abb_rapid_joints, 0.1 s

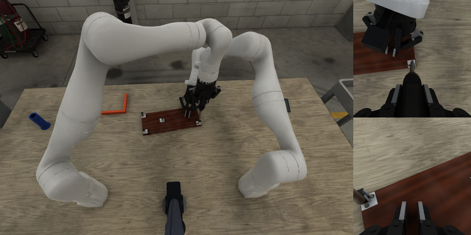R joints 4 72 -24 61 -8 91 142, 443 -94 39, -74 27 -61, 34 94 0, 13. L joints 46 44 -19 63 13 74 -63, 400 -149 196, 0 0 -100, 0 -100 0, 28. Camera -90 -4 813, 55 -3 -84, -5 -100 0
T_ROB_R: MoveAbsJ [3.5,72.0,-24.5,61.4,-7.8,91.0,142.1], vmax, fine, tool0;
T_ROB_R: g_MoveTo 13.0;
T_ROB_L: MoveAbsJ [45.8,44.2,-18.6,63.5,13.4,74.1,-62.7], vmax, fine, tool0;
T_ROB_L: g_MoveTo 28.1;

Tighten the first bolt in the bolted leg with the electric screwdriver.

T_ROB_R: MoveAbsJ [3.5,72.0,-24.5,61.5,-7.8,90.8,142.2], vmax, fine, tool0;
T_ROB_L: MoveAbsJ [45.7,43.0,-18.7,64.6,13.1,74.3,-62.9], vmax, fine, tool0;
T_ROB_L: g_MoveTo 0.0;
